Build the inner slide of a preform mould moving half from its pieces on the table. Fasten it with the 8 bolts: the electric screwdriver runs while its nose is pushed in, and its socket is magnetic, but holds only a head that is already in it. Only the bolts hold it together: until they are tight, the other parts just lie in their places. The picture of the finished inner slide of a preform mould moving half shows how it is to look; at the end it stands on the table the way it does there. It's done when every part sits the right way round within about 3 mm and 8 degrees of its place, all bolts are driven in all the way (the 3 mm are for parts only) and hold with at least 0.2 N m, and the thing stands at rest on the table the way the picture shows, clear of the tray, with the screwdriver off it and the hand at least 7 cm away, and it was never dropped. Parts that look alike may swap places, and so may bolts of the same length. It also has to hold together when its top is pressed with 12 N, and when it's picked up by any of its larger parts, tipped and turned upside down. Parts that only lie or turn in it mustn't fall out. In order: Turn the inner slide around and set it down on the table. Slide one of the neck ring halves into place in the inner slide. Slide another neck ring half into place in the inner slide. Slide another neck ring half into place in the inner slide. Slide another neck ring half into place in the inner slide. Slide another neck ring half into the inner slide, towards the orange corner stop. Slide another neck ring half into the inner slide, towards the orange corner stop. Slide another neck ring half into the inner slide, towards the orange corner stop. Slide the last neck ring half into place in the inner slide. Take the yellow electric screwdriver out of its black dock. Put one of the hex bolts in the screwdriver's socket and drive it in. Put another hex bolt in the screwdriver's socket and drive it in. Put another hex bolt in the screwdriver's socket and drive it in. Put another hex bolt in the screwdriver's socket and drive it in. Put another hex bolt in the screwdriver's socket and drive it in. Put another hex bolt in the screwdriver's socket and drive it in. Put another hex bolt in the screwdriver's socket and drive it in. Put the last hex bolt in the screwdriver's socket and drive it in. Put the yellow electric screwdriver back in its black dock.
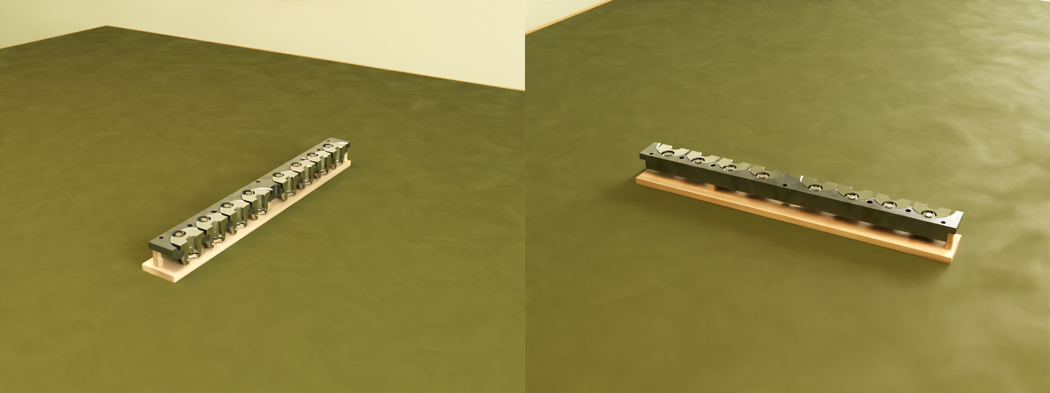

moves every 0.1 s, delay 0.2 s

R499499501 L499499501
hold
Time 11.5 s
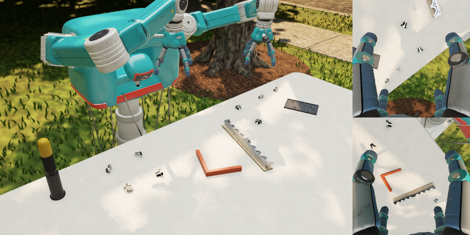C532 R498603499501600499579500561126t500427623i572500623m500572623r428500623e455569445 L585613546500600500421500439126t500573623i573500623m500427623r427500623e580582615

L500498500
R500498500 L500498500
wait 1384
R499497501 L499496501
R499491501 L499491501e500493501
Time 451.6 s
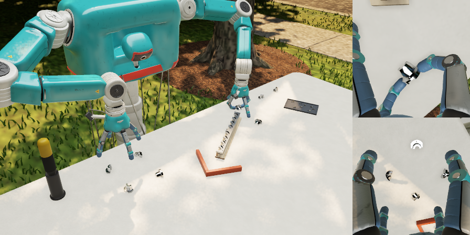C532 R454652451501600500579500562126t500427623i572500623m500572623r428500623e390582422 L575684567500600500407500464028t500522611i592500612m500480611r407500611e576585624

L500476501r503500502
L499468500i499500501
L497467498500499500500r502500502
L495472494500497500500r502500501
L491481487500494500500
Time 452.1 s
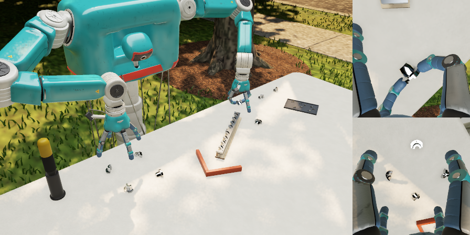C532 R454652451501600500579500562126t500427623i572500623m500572623r428500623e390582422 L575673567500600500407500464028t500521611i589500614m500480611r411500614e576576625

L487489480500491500500r501500500e505508489
L482495471500487500500r500500501
L477498463500484500500
L472501459500481501500
L472500457500480500500
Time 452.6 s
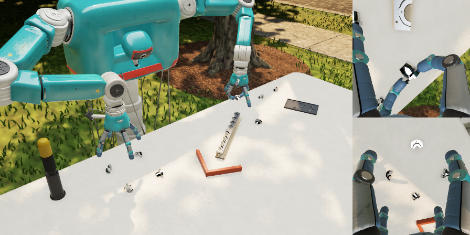C532 R454652451501600500579500562126t500427623i572500623m500572623r428500623e390581422 L568667556500600500414500449028t500521611i589500615m500480611r411500614e578583618

L472501457500480500500r499500499
L472501457500480500500r498500498
L473500458500481499500
L475498459500482499500r501500500
L478499464499484500500r501500501
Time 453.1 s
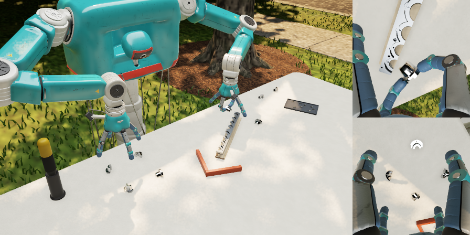C532 R454652451501600500579500562126t500427623i572500623m500572623r428500623e390581422 L553668532500600500438500421028t500521611i589500615m500480611r411500614e578604597

L481501470499487500500e494518466
L487506477500490500500
L494512483500493500500
L500517490
L504519495
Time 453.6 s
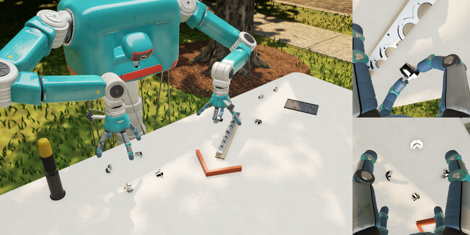C532 R454652450501600500579500562126t500427623i572500623m500572623r428500623e390582422 L544670515500600500460500408028t500521611i589500615m500480611r411500615e574614580

L505516498
L503510499r500500499
L502505500
hold
Lr499500500
